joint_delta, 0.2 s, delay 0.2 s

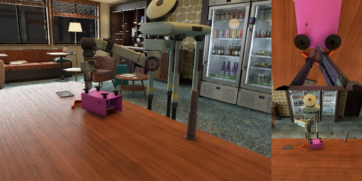R joints 44 110 -88 91 -70 92 -55, 762 30 135, 0 -1 -100, 98 22 0, 6. Torso joints 580. Base. Camera 1324 1181 419, -61 -76 -24, -78 62 2

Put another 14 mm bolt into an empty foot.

R501497498501499498498498 B500500500
